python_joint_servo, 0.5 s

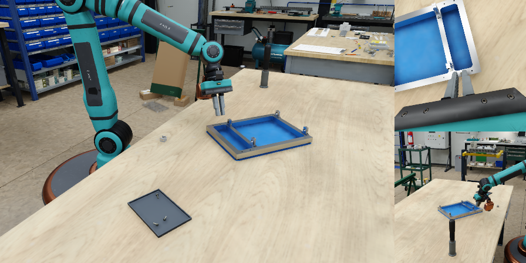R joints -11 -12 128 -27 55 -105, 546 14 72, 27 -32 -91, -76 -65 0, 10. Base. Camera 812 -1023 518, -29 85 -44, 94 33 0
arm.servo_j([-0.196, -0.214, 2.231, -0.463, 0.955, -1.837])
arm.gripper.move(0.010)
base.move(0.000, 0.000, 0.000)

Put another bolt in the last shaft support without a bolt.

arm.servo_j([-0.030, -0.114, 2.059, -0.297, 1.125, -1.764])
